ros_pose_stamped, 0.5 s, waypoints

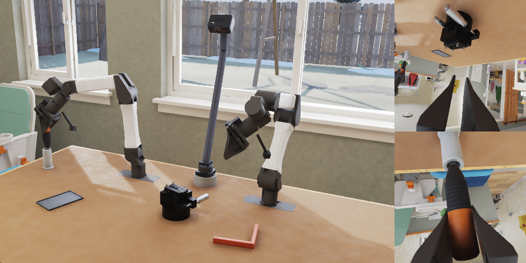R 171 -717 183, 18 -67 -72, 97 25 0, 36. L 248 187 235, 36 -71 -60, 89 45 0, 17. Camera 1555 667 728, -87 -40 -28, -42 91 2
right_pose: {position: {x: 0.1710, y: -0.7171, z: 0.1835}, orientation: {x: 0.566, y: 0.733, z: -0.229, w: 0.299}}
right_gripper: {position: 0.0359}
left_pose: {position: {x: 0.2480, y: 0.1870, z: 0.2352}, orientation: {x: 0.472, y: 0.761, z: -0.233, w: 0.379}}
left_gripper: {position: 0.0167}

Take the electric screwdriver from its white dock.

right_pose: {position: {x: 0.1717, y: -0.7212, z: 0.2487}, orientation: {x: 0.564, y: 0.729, z: -0.236, w: 0.307}}
right_gripper: {position: 0.0259}
left_pose: {position: {x: 0.2480, y: 0.1871, z: 0.2351}, orientation: {x: 0.472, y: 0.761, z: -0.232, w: 0.379}}
